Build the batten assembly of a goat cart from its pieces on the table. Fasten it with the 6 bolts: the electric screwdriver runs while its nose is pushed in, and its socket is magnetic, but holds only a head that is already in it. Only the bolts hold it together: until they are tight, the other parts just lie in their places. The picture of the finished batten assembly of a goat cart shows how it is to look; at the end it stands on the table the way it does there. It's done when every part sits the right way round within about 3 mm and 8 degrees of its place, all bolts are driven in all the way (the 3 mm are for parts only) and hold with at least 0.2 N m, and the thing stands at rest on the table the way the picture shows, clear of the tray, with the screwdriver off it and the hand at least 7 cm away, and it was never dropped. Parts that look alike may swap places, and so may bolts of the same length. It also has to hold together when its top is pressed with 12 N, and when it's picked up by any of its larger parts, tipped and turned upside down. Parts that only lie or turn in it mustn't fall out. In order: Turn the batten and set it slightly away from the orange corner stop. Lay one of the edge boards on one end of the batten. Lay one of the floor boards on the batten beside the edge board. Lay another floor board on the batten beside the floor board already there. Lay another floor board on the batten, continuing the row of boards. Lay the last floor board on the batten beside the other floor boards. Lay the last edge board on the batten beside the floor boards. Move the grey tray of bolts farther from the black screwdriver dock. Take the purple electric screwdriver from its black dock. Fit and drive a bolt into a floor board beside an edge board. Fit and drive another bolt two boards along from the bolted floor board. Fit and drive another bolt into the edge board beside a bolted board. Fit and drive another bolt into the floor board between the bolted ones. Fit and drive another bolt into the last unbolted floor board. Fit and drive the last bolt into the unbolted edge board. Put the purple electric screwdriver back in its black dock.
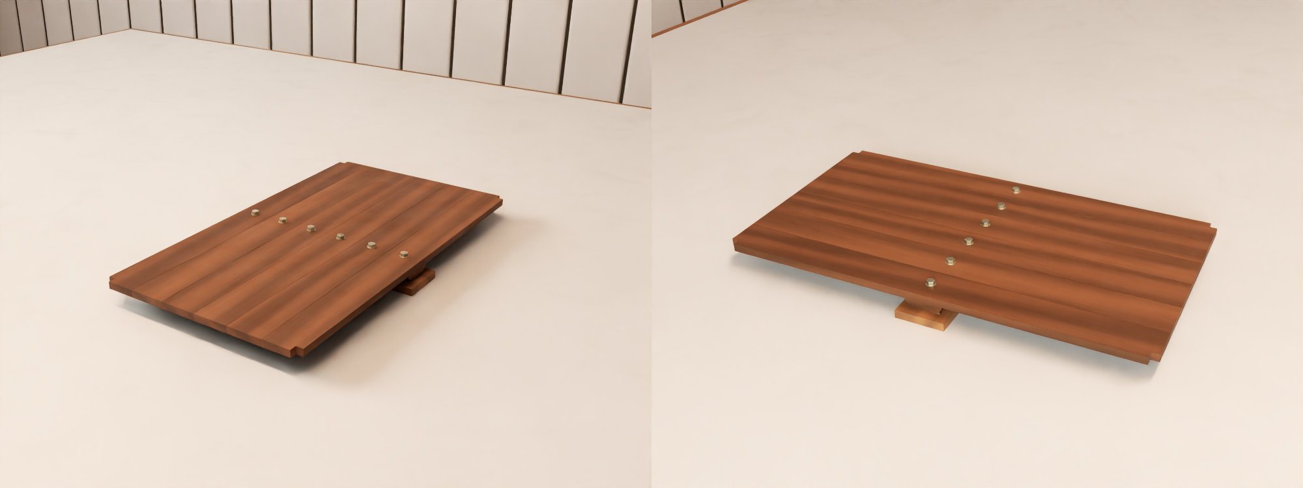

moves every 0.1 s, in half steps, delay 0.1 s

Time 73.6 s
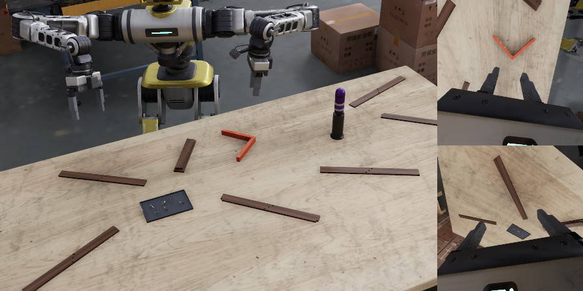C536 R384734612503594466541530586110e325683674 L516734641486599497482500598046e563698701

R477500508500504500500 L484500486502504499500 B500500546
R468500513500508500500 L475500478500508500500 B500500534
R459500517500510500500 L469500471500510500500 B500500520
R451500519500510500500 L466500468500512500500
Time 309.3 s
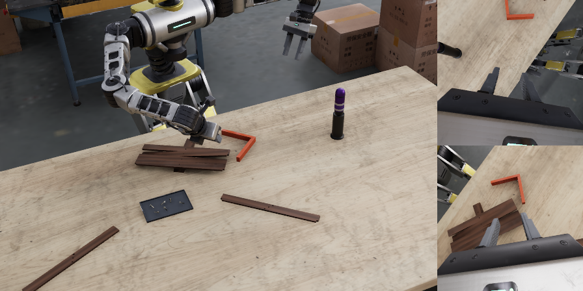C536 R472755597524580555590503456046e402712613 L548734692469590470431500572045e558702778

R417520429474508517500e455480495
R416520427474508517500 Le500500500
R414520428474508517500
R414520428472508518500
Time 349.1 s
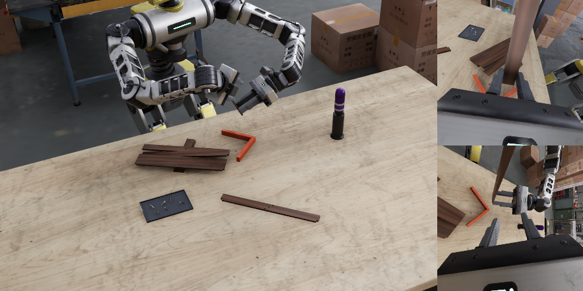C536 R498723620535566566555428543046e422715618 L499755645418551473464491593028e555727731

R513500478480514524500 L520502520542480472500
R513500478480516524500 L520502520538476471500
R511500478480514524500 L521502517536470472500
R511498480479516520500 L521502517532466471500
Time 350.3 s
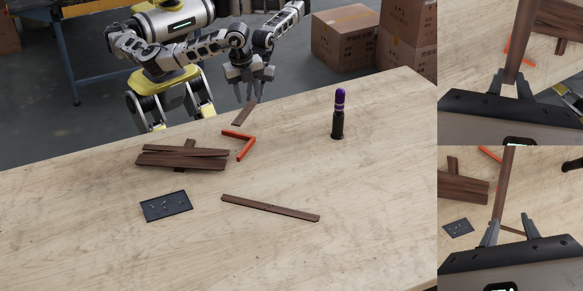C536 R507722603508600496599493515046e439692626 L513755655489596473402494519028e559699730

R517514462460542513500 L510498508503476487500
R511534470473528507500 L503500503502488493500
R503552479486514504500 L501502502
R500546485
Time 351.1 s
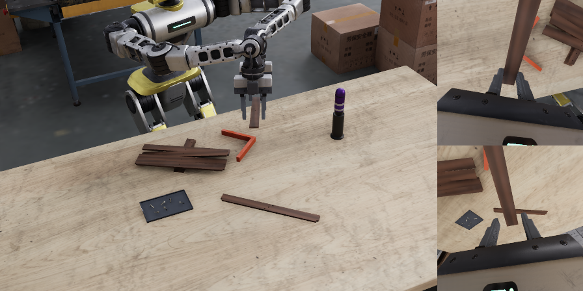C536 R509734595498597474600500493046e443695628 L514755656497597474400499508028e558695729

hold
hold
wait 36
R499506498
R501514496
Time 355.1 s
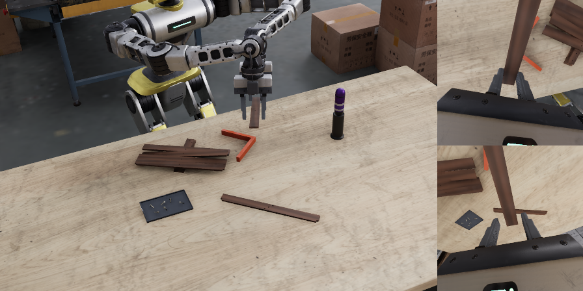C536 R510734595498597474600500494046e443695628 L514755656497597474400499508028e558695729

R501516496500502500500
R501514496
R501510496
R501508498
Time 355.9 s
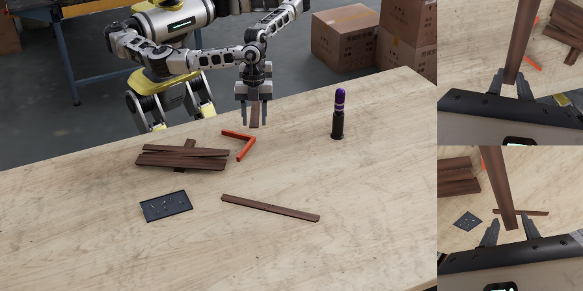C536 R510738593498597474600500493046e443697628 L514755656497597474400499508028e558695729

hold
R500500500500500500469
hold
hold
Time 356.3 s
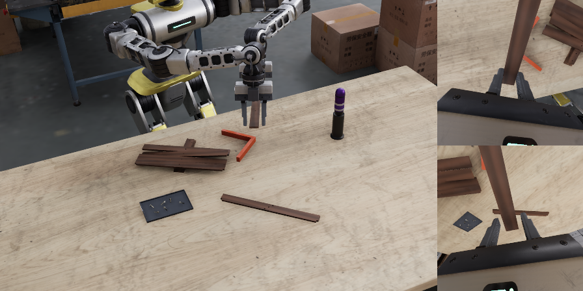C536 R510738594498597474600500493027e443697628 L514755656497597474400499508028e558695729

hold
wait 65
L500500500500500500518
hold
hold
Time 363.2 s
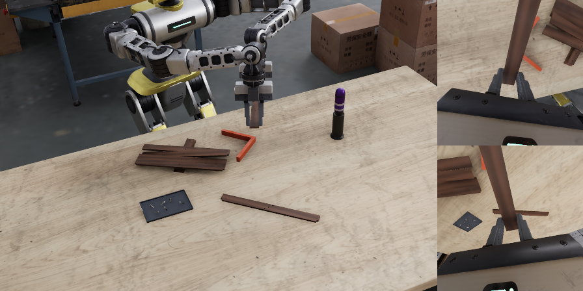C536 R510738594498597474600500493028e443697628 L514755656497597474400499507046e558695729

hold
L498496501
L499482504
R498500501 L498464509499502498500
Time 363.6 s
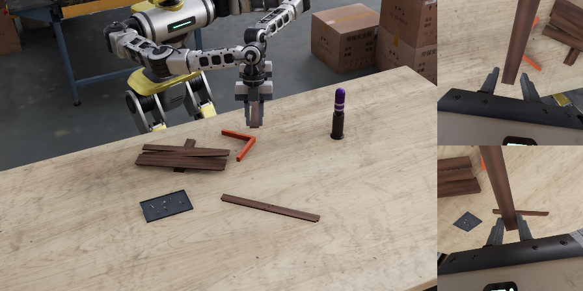C536 R510738594498597474600500493028e443697628 L514753657497597474400499508046e558695729

L493450512500512494500
L482448511499524490500
L469474506501542481500
L459500501502554475500
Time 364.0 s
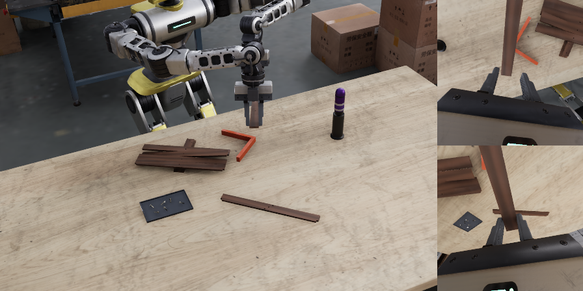C536 R510738594498597474600500493028e443698628 L510744659501597474404508526046e557690728

L453512496500558471500e479484454
L453514496500560471500
L453512496501560473500
L453512496501560473500
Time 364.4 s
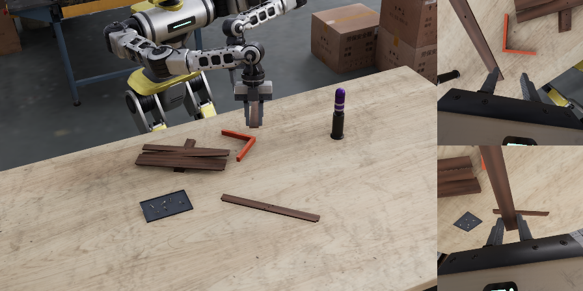C536 R510738594498597474600500493028e443697628 L500747658510595472429527565046e551687717

L455512495501560473500
L455514495501560473500e468484457
L455512495499558473500
R499502502 L455508493499558471500
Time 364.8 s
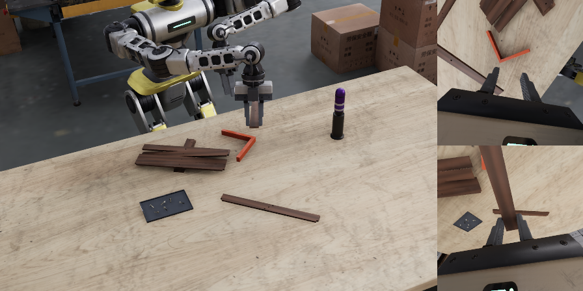C536 R510738594498597474600500493028e443697628 L490749657516593466472537589046e544684708

R491512513502496499500 L453510494500560471500
R481524528502494499500 L453512494501560473500
R472540549502492501500 L451512494501560473500
R464550568502488501500 L451512494501560473500
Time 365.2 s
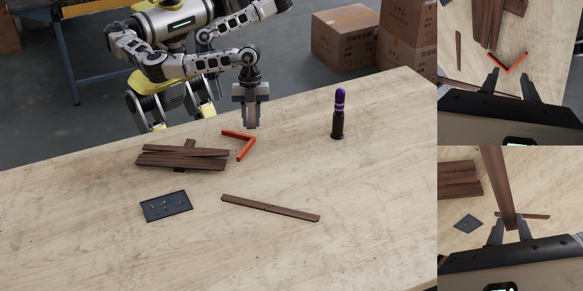C536 R506744600499597475600500497028e436702623 L479752656518589458524537590046e535682699

R458554575502480501500 L451512494501558473500e452484469
R456554576505472503500e451534478 L449510495499558473500
R461550570506460507500 L449512495501560473500
R467544563508450506500 L451512494501560473500
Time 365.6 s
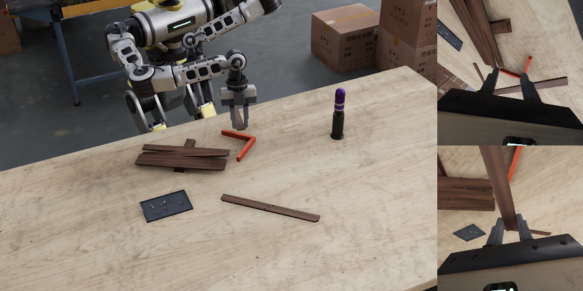C536 R497755616502597477598502519028e425710618 L468755655516585450568527568046e525678692

R470538549508446506500 L453512494501558473500
R473528540508446506500 L453510494501558473500
R478524535508446506500 L451510494499558473500
R481522530507444504500 L455510495500552477500
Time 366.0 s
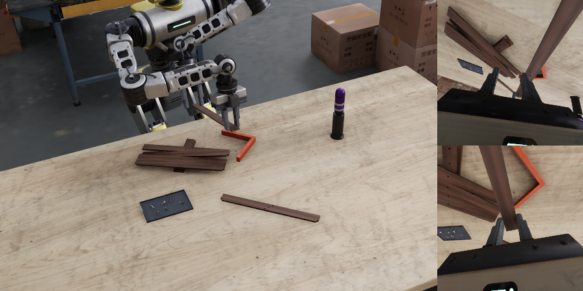C536 R491762626506599484582504557028e418714617 L457757654510583445595509531046e514676688

R485520529507444504500 L468508496502538483500
R484520527508444506500e486502495 L481506497499524490500
R484524527508444506500 L492502500499512496500
R484526525507444504500
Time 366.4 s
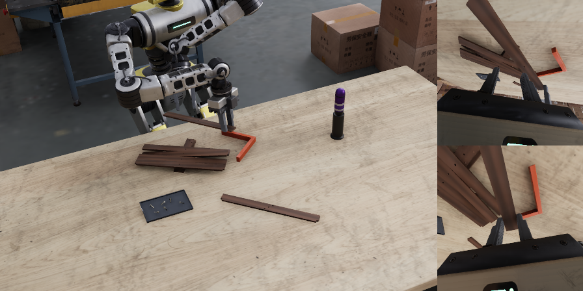C536 R488767632508599493550503587028e414716616 L452759653506582443599500510046e511676687

R483536521505446505500 L500498500500500500500
R485546514505454505500
R490550501503474503500
R495546489
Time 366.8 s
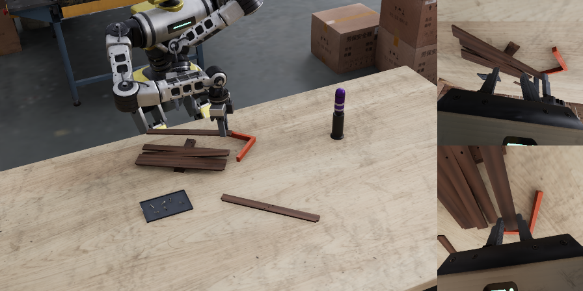C536 R485776635506600499519500598028e412720616 L452758653506582443599500510046e511676687

R497530482
R495516483
R496508486
R500504492
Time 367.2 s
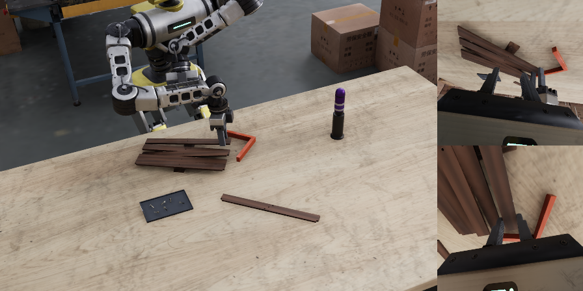C536 R484781632506600498519500598028e410722616 L452758653506582443599500510046e511676687

R500502494
R499500496
hold
R499500498
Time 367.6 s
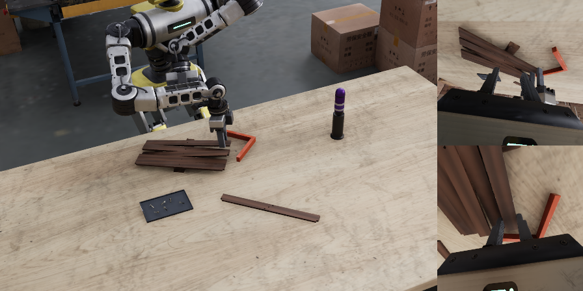C536 R484781631506600498519500598028e410722616 L452758653506582443599500510046e511676687

hold
R500500500
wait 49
R499502498
R501504496
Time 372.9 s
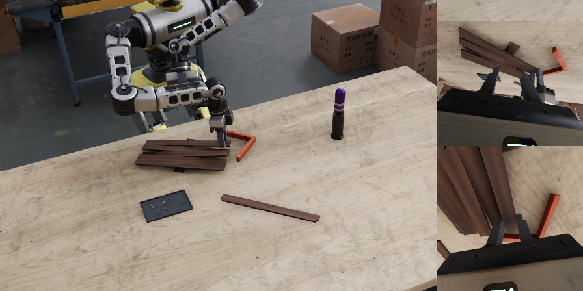C536 R484781631506600498519500598028e410722616 L452758653506582443599500510046e511676687

R501504496
hold
R502502499
hold
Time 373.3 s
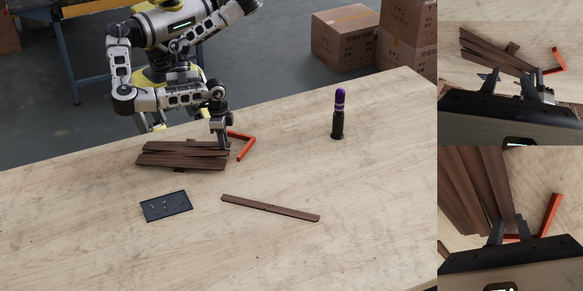C536 R484782630506600498519500598028e410722616 L452758653506582443599500510046e511676687

R501500502
hold
R499500502
R498502501
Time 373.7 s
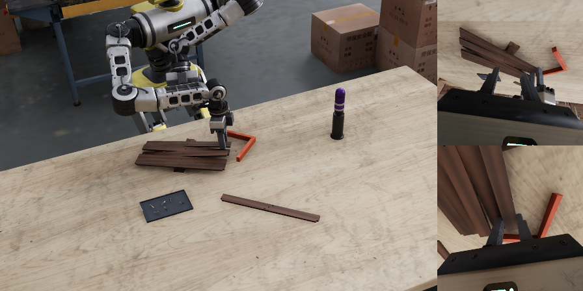C536 R484782630506600498519501598028e410722616 L452758653506582443599500510046e511676687

hold
R498502499
R499502498
hold
R502502499
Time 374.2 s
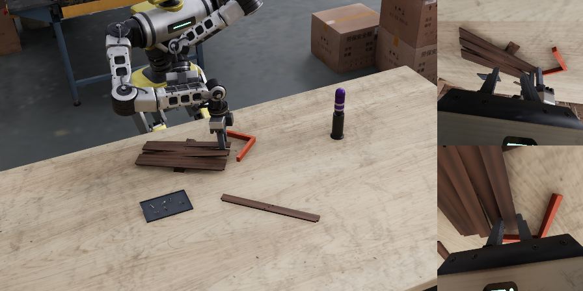C536 R484782630506600499519500598028e410722616 L452758653506582443599500510046e511676687

R502502501
R501502502
hold
hold
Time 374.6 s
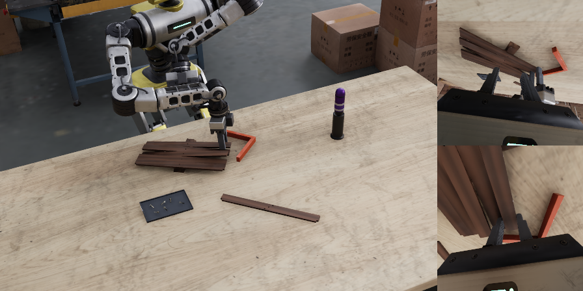C536 R484783630506600498519501598028e410723617 L452758653506582443599500510046e511676687

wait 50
R500502500502500499515
R500502500502500499510
hold
hold
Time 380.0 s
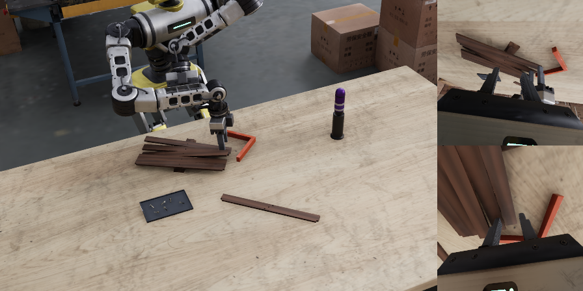C536 R484783630506600499519500598038e410723617 L452758653506582443599500510046e511676687

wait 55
R500498500
R500486500
R500470500500500500504e501480496
R501456487499502498500
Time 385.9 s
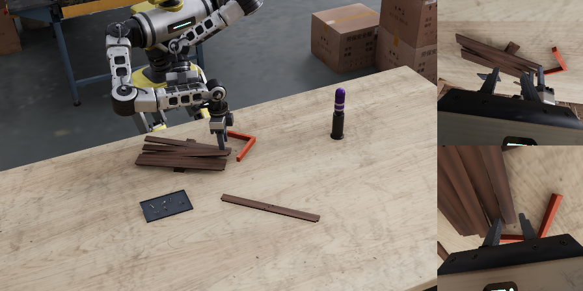C536 R484781630506600499519500598038e410721616 L452758653506582443599500510046e511676687

R502446470499504496500
R503462441498506494500
R506488414497508490500
R506500399497508488500
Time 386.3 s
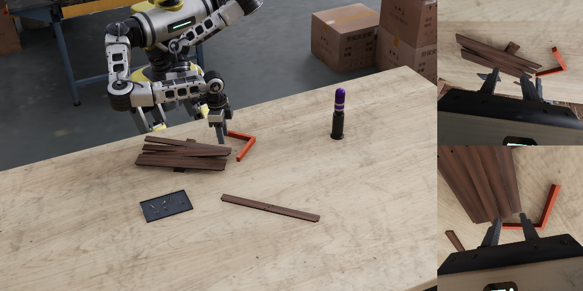C536 R484772621510600498522500597042e407717615 L452758653506582443599500510046e511676687

R505502395495510489504
R505502395495510489500
R508502397497510488503e500494500
R508502398497510488500
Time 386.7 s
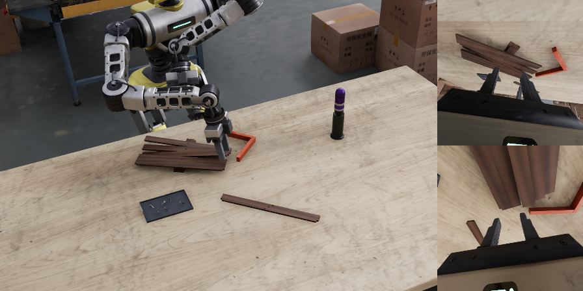C536 R485772597518598494529500596042e405717615 L452758653506582443599500510046e510675687

R508500397495508489504
R506502399495508489500 L500502500
R508508407495508489500
R506528430495508491500
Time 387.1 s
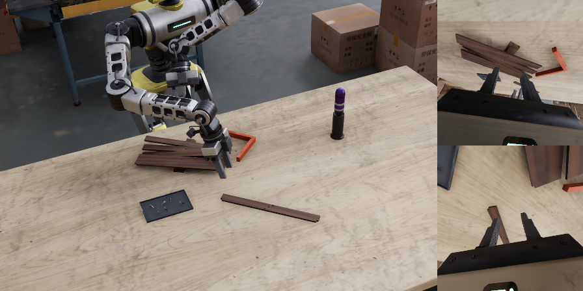C536 R487773575526596490536500593046e411717615 L452758653506582443599500510046e510675687

R503548458
R501550481
R503538495499500498500
R500524500
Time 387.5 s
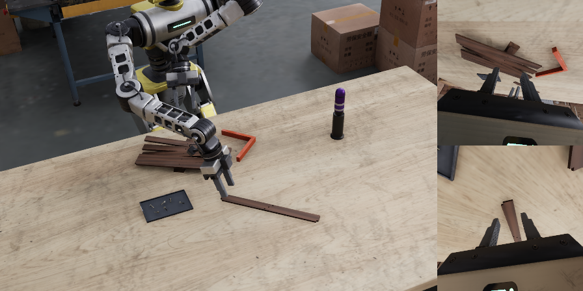C536 R487782566528595489538500592046e416721618 L452759653506582443599500510046e510675687

hold
hold
hold
hold
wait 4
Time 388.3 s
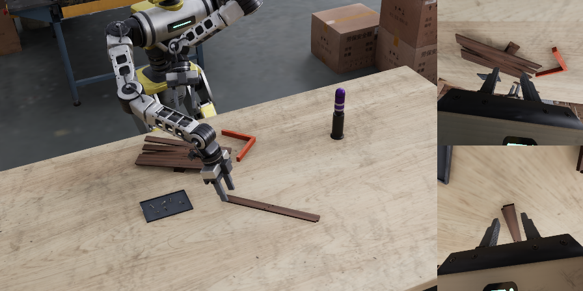C536 R487784567529595489538500592046e416722618 L452758653506582443599500510046e510675687

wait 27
R500508500
R500514500
R500516500
R500512500
R500510500
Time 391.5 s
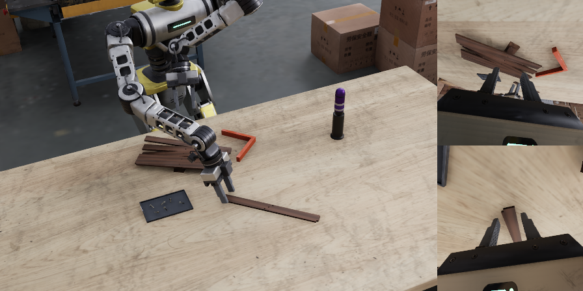C536 R487787567529595489538500592046e416723618 L452758653506582443599500510046e510675687

R502508499
hold
hold
R500500500500500500469
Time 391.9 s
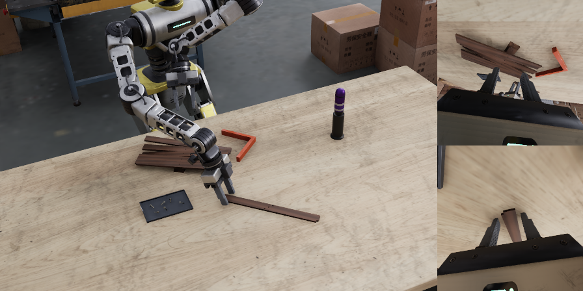C536 R487788566529595488538500592046e417723619 L452758653506582443599500510046e510675687

hold
hold
hold
hold
R500488500
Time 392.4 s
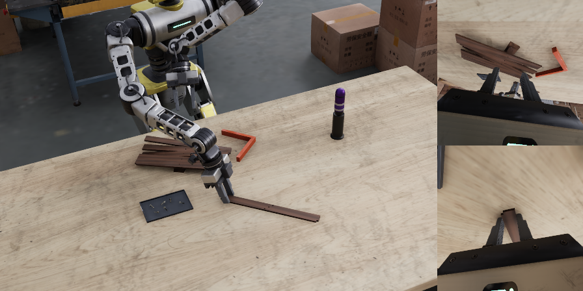C536 R487788566529595488538500592028e417723619 L452758653506582443599500510046e510675687

R500472500
R500452500
R498442501e482468486
R498448501
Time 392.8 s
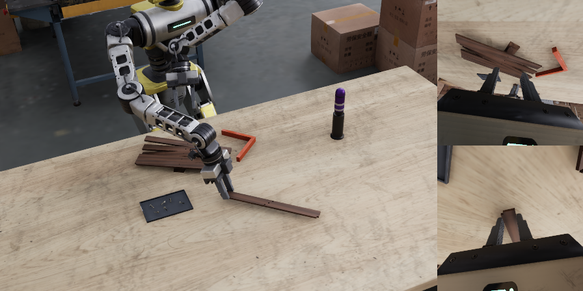C536 R487780567529595488538500592028e414719616 L452759653506582443599500510046e510676687

R499464502
R501480502
hold
hold
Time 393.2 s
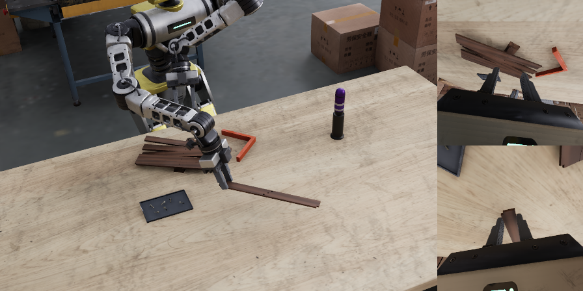C536 R487773567528595488538500592028e413716616 L452758653506582443599500510046e511676687

hold
hold
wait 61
R500496508504502499500
R500488525514504496500
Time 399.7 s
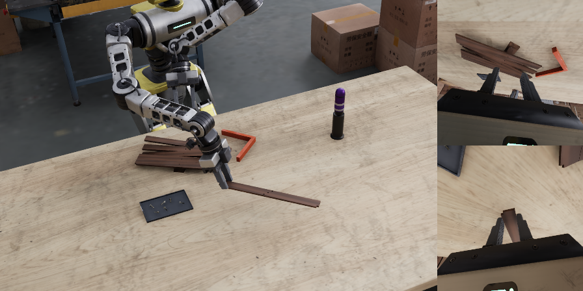C536 R487773567528595489539499592028e413717616 L452758653506582443599500510046e511676687

R497478544528506495500 L498500501
R493468568542508493500
R493458583549510491500 L506498500501498504500
R490454587553510490500 L521496503501494510500
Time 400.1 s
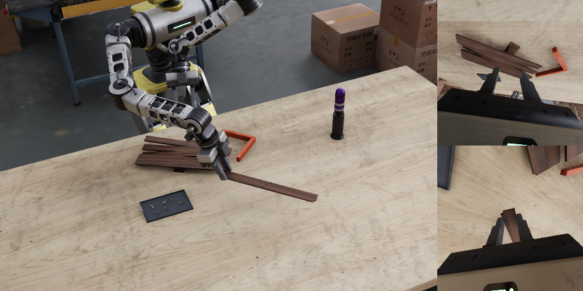C536 R486768579533594510543476587028e408717615 L452758653506582443599500511046e511676687

R491452589555510489500 L542492503499488521500
R493452589555510489500 L568490500499480533500
R497450588553510490500 L587486501501476541500
R497450588553510490500e468516502 L595484506500474546500
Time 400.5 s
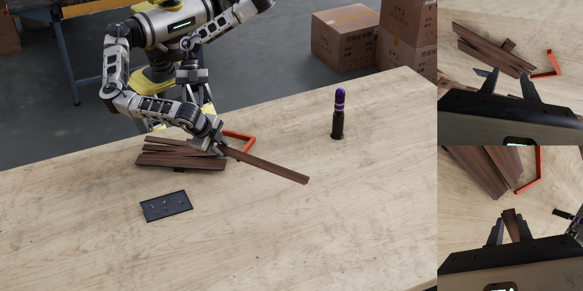C536 R484757598542580542546441566028e401720615 L464757654496582443596520522046e533678699

R494448586555510489500 L597482505500472548500
R494448585555510489500 L596482503500472548500
R494450585555510489500 L598484501500472548500
R494448585555510489500 L600484502500474548500
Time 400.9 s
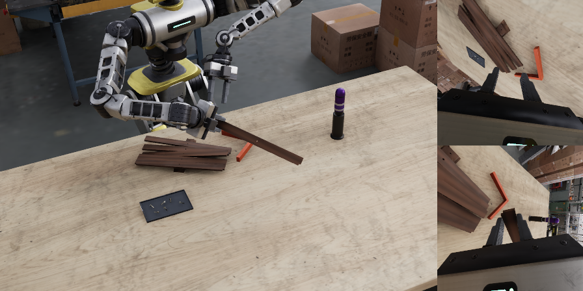C536 R483746617552554566544417534028e392726617 L485753654479578441576551540046e556685727

R493446583555510489500 L600484502500474548500
R490446579555510489500e453530519 L598480503500472548500
R490448577555510489500 L598478503500472548500e510530601
R493448576553510490500 L599476500498472548500e506558594
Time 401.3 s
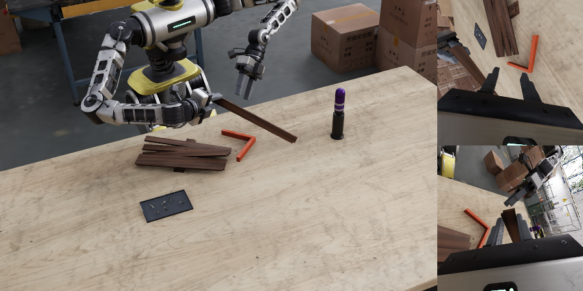C536 R482734635561519577538408493028e381733622 L507749655464567435542573553046e561690752

R495446576553510490500e468556542 L602476502498472548500
R495446574551510490500e477570554 L601478506500472548500
R494454564545508490500e483568554 L596482503500474548500
R493468545533506493500e490554546 L590486495500474546500
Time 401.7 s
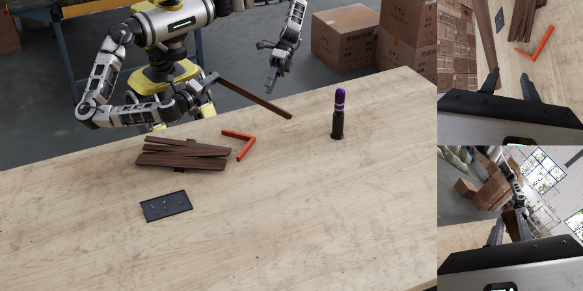C536 R480722652567485573529415455028e375747632 L530744655457553427501581558046e561701767

R494480524522504496500 L567494478500478537500
R496492509 L525510460500488523500
L491520453501496510500
L483518459
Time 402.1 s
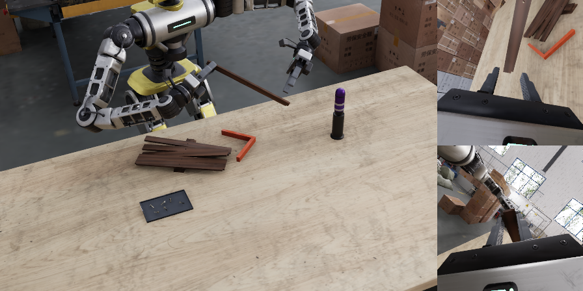C536 R479719656568473568526422444028e374750636 L540744649456542421474578557046e561706762

L487512475
L493506489
hold
hold
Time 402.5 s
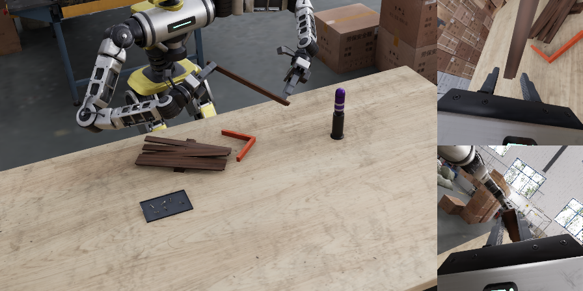C536 R479719656568474569526421444028e374750635 L538746645456542421474578557046e562707758

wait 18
L498500499
L494504493
L488508487498498501500
L490510486
